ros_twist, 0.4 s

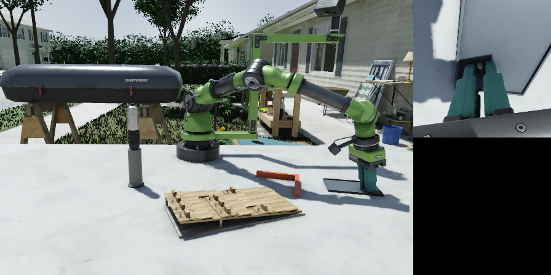R 342 493 18, -3 20 -98, -99 -15 0, 11. Camera 1157 4 359, -97 2 -24, 2 100 1

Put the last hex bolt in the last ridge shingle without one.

twist: {linear: {x: 0.002, y: -0.003, z: 0.021}, angular: {x: 0.30, y: 0.05, z: 0.02}}
gripper: {position: 0.012}
